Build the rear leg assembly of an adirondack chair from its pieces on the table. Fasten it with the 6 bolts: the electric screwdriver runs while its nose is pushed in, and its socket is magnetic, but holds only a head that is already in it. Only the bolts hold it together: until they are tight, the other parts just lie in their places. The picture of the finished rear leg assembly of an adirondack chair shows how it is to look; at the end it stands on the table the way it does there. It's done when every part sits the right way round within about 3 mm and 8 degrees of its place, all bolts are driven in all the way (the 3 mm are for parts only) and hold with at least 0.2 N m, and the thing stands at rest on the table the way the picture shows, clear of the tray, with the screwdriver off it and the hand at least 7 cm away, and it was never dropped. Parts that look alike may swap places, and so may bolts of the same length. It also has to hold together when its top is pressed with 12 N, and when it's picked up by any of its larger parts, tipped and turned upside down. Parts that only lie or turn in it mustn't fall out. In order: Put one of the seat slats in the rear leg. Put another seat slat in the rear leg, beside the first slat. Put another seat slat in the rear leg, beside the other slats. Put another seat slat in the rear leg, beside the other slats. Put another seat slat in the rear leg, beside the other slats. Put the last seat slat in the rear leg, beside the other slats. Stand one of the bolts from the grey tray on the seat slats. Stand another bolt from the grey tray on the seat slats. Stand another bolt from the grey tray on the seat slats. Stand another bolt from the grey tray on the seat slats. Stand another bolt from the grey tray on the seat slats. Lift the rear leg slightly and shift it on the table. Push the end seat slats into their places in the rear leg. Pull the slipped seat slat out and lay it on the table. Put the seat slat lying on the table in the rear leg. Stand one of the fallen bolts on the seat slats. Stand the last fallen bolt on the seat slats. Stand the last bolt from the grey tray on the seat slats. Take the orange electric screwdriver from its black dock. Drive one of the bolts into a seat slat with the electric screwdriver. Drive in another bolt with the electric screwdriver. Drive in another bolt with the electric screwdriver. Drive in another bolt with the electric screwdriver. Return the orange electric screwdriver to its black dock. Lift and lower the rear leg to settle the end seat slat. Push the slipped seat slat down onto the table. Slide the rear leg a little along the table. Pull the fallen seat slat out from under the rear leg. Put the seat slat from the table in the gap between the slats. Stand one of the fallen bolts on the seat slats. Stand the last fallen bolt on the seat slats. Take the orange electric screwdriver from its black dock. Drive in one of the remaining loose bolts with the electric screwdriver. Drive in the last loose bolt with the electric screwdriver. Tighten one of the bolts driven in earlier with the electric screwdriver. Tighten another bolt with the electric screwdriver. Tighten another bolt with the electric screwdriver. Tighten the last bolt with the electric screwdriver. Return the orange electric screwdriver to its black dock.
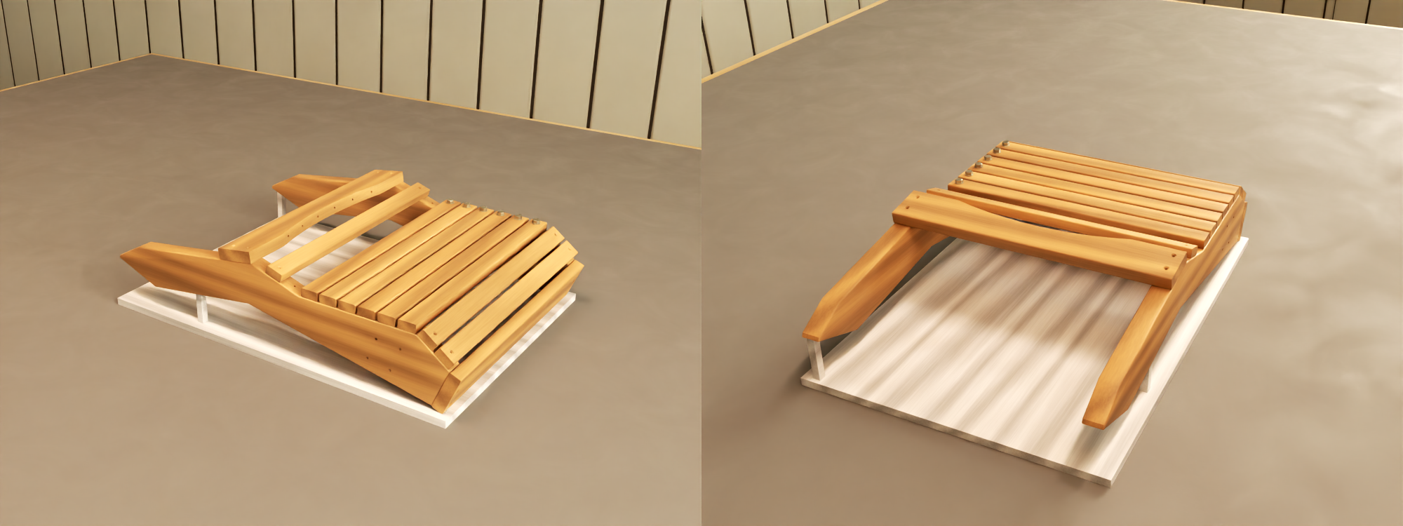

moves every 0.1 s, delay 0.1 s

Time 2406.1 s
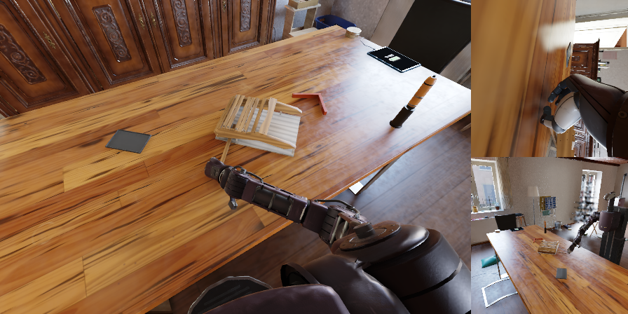C554 R488654350515572567403497525003t514528591i515551591m506537562r492534555l482532550e561616286 E476553

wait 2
R497499491
R492499476
R489499467
R490500470
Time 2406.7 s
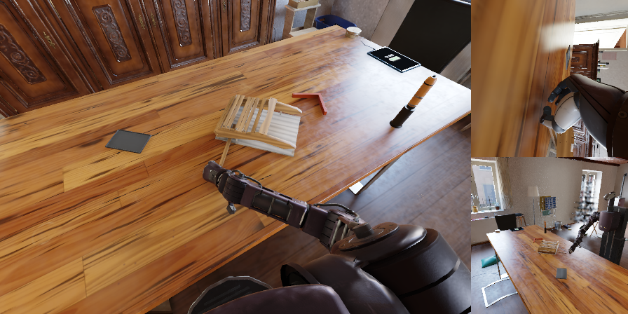C554 R486654344515572567403497525003t514528591i515551591m506537562r492534555l482532550e561617284 E476553

R492501478
R494501483
R494500484
R494500484
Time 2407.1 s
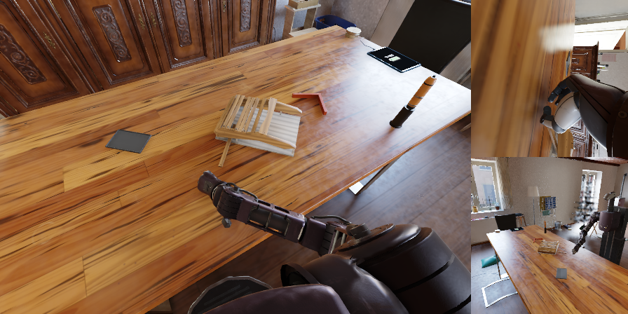C554 R484654336515572567403497525003t514528591i515551591m506537562r492534555l482532550e560620278 E476553

R495500483
R495500484
R496500487
R497501492
